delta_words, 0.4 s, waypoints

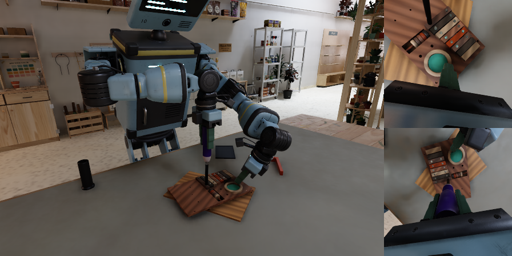R 41 278 675, 1 100 0, 47 0 -88, 34. L 156 428 681, -47 85 25, 47 -1 88, 0. Base. Camera 472, -1 31 95, 100 3 0

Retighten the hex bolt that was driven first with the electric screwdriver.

R left 7 up 5 away 1 ccw 18 close 14 L down 2 tipaway 0 open 1 B500500500
